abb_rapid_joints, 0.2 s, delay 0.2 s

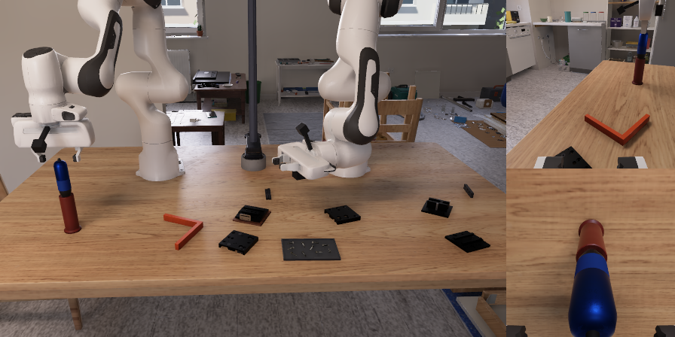R joints -5 -9 -19 145 -4 43 -21, 466 -545 228, 0 0 -100, 0 -100 0, 80. L joints 3 12 16 151 127 76 12, 467 60 198, 34 -94 -1, -94 -34 -1, 33. Camera 1541 -49 631, -92 3 -38, 3 100 0
T_ROB_R: MoveAbsJ [-5.3,-8.8,-19.5,145.1,-4.4,43.3,-21.2], vmax, fine, tool0;
T_ROB_R: g_MoveTo 80.0;
T_ROB_L: MoveAbsJ [3.3,12.0,15.9,150.9,127.0,76.4,11.8], vmax, fine, tool0;
T_ROB_L: g_MoveTo 33.4;

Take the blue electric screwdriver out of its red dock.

T_ROB_R: MoveAbsJ [-5.1,-5.2,-19.8,146.7,-3.0,38.0,-22.4], vmax, fine, tool0;
T_ROB_L: MoveAbsJ [3.3,12.0,15.9,150.9,127.0,76.5,11.8], vmax, fine, tool0;
